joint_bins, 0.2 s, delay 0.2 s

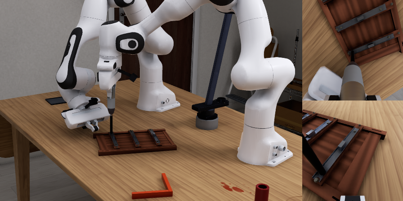R joints 4 30 7 133 83 55 20, 489 -146 43, -8 85 -52, 100 9 0, 0. L joints -82 -25 130 115 25 51 -11, 435 -100 205, -1 0 -100, 71 71 0, 32. Camera 1359 1529 774, -54 -78 -31, -83 56 2

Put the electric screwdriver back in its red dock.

128 128 128 128 128 128 128 0 128 128 128 128 128 128 128 0
